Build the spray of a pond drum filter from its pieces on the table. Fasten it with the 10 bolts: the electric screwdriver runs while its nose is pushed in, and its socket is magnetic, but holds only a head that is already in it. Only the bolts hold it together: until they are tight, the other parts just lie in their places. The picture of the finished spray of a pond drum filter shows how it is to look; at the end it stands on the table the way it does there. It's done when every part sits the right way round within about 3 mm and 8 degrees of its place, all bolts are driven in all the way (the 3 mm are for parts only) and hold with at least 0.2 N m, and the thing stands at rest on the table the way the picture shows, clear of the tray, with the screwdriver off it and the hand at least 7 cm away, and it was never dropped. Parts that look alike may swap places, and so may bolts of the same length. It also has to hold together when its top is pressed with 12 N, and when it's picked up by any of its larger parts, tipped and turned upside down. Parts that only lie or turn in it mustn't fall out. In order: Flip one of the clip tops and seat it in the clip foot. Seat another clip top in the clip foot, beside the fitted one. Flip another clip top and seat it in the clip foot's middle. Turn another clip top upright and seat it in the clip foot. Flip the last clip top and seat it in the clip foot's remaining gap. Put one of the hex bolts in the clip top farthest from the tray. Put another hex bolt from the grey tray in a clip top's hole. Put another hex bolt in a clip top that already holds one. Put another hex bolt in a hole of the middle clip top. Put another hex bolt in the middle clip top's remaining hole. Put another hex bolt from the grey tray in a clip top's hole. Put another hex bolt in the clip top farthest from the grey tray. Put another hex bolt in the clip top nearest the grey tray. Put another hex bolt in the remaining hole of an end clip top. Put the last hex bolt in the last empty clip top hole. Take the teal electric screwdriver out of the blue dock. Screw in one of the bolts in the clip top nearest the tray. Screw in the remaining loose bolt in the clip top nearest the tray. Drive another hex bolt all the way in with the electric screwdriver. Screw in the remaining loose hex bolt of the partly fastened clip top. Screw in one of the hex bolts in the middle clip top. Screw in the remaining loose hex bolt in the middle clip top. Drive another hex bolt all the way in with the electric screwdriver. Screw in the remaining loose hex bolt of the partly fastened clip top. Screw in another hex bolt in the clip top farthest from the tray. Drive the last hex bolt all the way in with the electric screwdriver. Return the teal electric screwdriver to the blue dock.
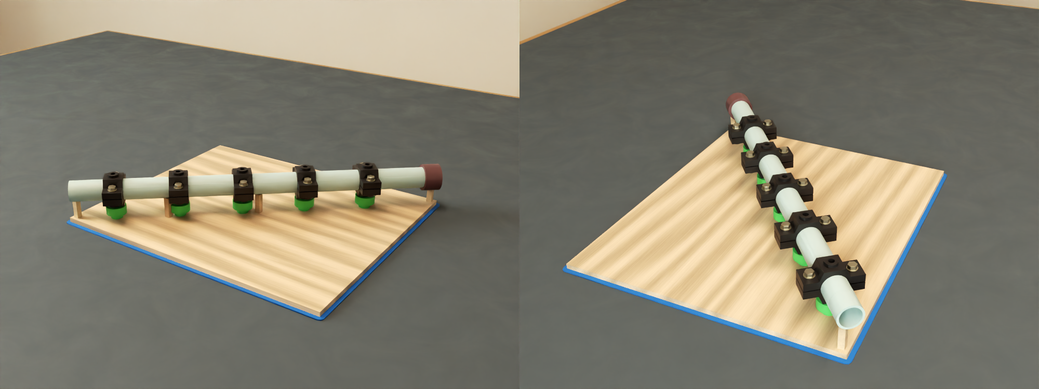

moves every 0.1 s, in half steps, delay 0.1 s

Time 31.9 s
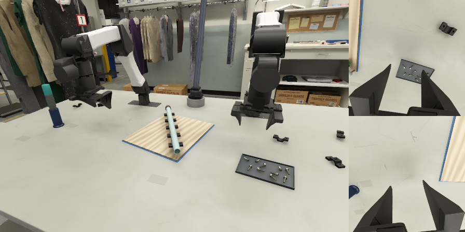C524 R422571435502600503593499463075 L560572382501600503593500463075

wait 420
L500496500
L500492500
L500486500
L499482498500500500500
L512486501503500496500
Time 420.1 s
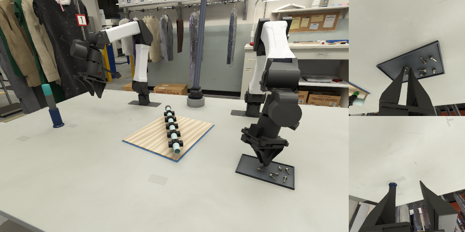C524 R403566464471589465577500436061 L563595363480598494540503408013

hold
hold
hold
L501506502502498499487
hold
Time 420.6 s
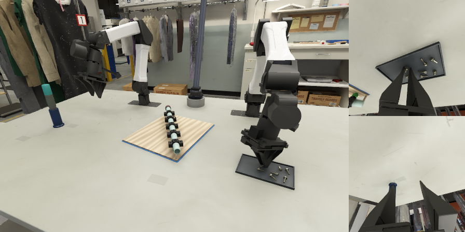C524 R403566464471589465577500436061 L563596363480598494540503408013

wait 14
L501504502
L500492500500500500500
L500482500
L502476499
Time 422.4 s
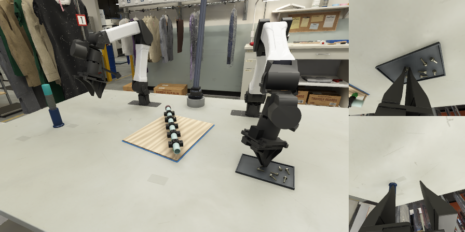C524 R403566464471589465577500436061 L563595363480598494540503408008

L497478499498504501500
L492486502498516501500
L488494503500532500500
L484494508502550499500
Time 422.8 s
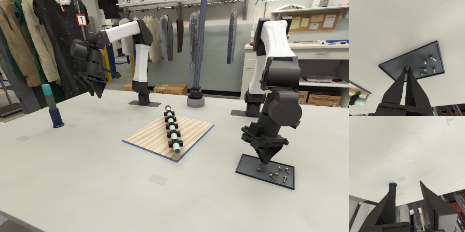C524 R403566464471589465577500436061 L563593364480598496536504407008

L480496509503562501500
L479500512504566503500
L480504514504566503500
L480504514504558505500
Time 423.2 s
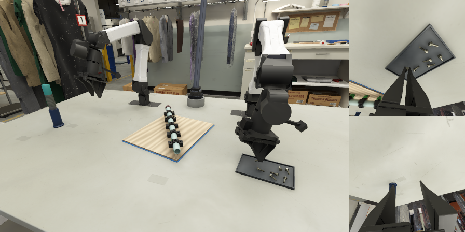C524 R403566464471589465577500436061 L560592365480598505499504400008

L483502510504546505500
L486500507502534504500
L489502505501524502500
L495510503
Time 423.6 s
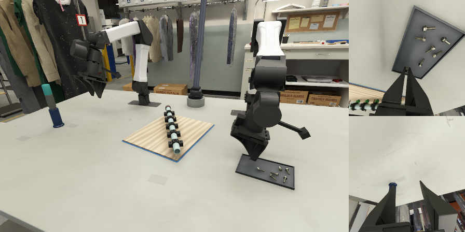C524 R403566464471589465577500436061 L557592368480597514466506406008

L500514500
L499516503
L497518504
L501516502
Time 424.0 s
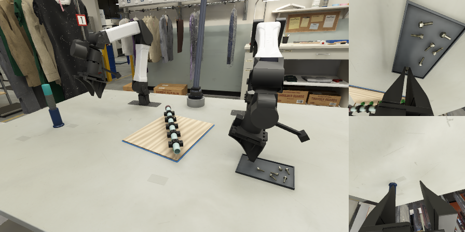C524 R403566464471589465577500436061 L556594367481597514461506408008

L499514503502500499514
L497510504502500499506
hold
hold
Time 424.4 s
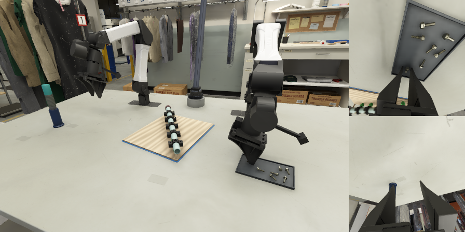C524 R403566464471589465577500436061 L556595368481597515461506408017

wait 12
L500502500500500500500
L500490500
L496482502
L497476499
L503476496498492501500
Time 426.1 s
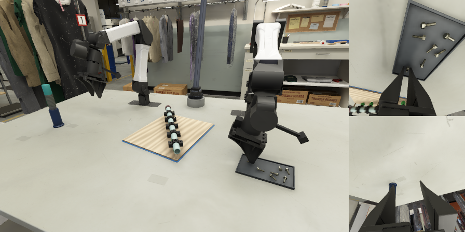C524 R403566464471589465577500436061 L556594368481597515461507408014

L507476497499480498500
L512476501503464496500
L516476506505448496500
L518476509506434495500
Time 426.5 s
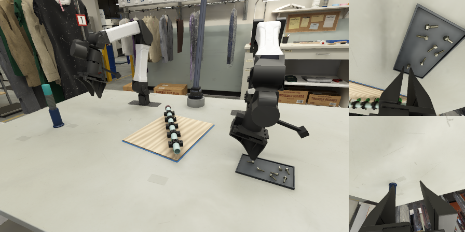C524 R403566464471589465577500436061 L558591368481597514473509404014

L516474515510420493500
L512472516513412494500
L508472516511410495500
L504472514511410495500
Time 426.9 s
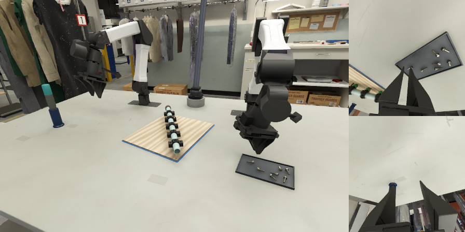C524 R403566464471589465577500436061 L561587371479597511525516405014

L500472513514410496500
L496478511516408497500
L492486506518408496500
L488492503520410495500
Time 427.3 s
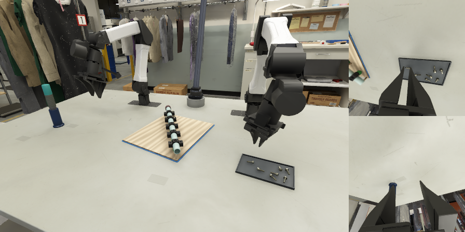C524 R403566464471589465577500436061 L561584374477597507572521434014

L487498500522412494500
L488508497525412493500
L488516493527412492500
L488522488529412491500
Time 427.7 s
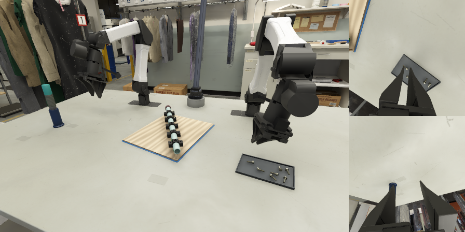C524 R403566464471589465577500436061 L559583374477597507597523499014

L491522485529412491500
L492522479526414490500
L496520478524422491500
L497518479521432492500
